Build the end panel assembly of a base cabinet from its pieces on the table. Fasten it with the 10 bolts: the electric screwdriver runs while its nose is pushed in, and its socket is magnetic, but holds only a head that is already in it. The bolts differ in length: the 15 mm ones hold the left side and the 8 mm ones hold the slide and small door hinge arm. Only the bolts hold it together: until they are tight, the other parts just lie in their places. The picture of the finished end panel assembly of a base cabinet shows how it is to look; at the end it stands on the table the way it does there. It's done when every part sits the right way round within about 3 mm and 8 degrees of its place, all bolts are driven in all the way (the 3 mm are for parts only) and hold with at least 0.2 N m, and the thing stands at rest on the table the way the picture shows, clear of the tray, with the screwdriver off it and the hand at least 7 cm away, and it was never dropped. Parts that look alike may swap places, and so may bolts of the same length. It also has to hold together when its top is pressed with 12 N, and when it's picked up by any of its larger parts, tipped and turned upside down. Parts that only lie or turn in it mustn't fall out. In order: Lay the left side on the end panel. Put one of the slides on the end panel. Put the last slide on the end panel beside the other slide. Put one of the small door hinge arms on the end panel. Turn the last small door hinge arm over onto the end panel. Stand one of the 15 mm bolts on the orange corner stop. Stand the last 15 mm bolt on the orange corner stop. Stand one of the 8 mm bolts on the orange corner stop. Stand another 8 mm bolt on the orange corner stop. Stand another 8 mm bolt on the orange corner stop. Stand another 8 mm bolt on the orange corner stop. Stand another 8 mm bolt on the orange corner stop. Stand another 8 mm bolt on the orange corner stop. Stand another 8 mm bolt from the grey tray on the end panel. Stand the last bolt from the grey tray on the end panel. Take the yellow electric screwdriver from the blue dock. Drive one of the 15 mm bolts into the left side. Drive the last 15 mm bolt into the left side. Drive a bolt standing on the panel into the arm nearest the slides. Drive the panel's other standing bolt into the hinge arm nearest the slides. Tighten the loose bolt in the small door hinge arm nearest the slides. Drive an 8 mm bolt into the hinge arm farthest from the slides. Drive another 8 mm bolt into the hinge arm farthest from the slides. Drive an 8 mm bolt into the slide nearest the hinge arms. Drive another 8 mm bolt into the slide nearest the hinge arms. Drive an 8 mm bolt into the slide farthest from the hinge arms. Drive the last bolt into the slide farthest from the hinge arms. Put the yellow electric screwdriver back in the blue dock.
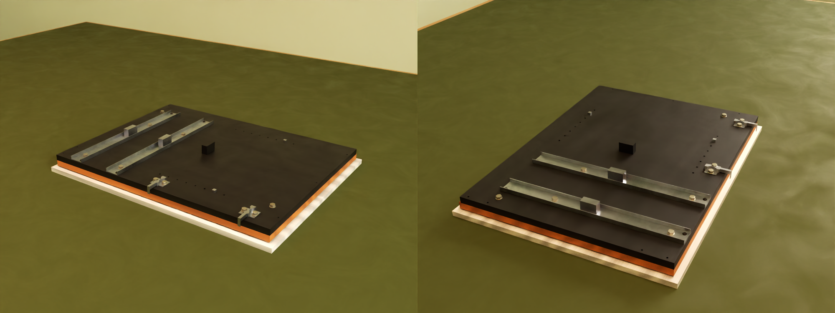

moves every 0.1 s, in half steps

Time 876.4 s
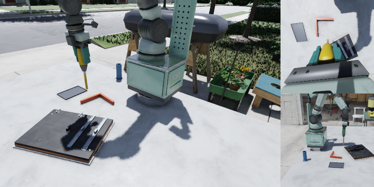C528 R436565442507599510583500444038e485451464

R464478597
R464482597
R466484595
R470486599
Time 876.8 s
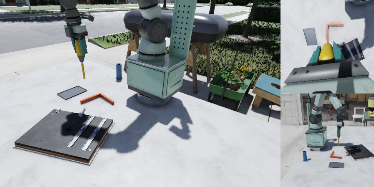C528 R429562463508599510583499444038e485450471

R475486603
R483486605
R489486604
R500490600
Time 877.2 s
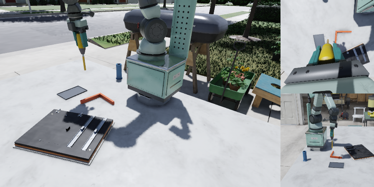C528 R425559486508599510583499444038e484450478

R510494601
R520498599
R530500593502500500500
R538502586
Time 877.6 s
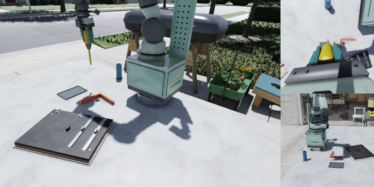C528 R429559507507599510583500444038e486449484

R547502580
R556504583
R565506579
R569508571
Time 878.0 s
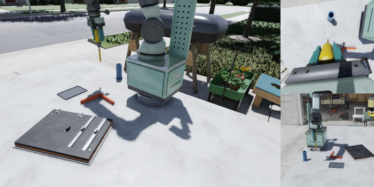C528 R441560525507599510583500444038e490448489

R573512565
R577514561
R576516557
R566522547
